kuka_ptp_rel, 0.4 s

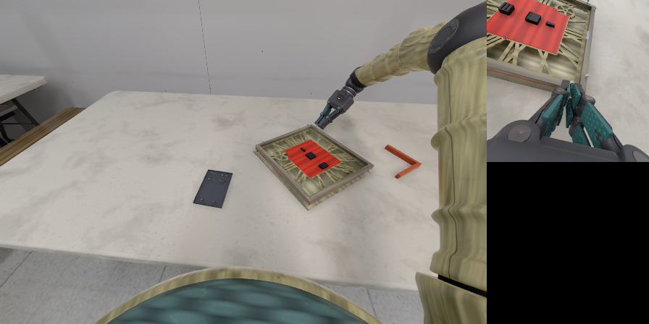R joints 122 13 1 60 21 -88 40, 876 -267 812, -34 54 -77, 82 57 3, 6. Torso joints 411. Base. Head 6 44. Camera 132 8 1263, 71 8 -70, 11 -99 0

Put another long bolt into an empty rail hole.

PTP_REL {A1 -0.39, A2 0.02, A3 0.05, A4 -0.06, A5 0.00, A6 0.28, A7 -0.16}
GRIP(0.1)
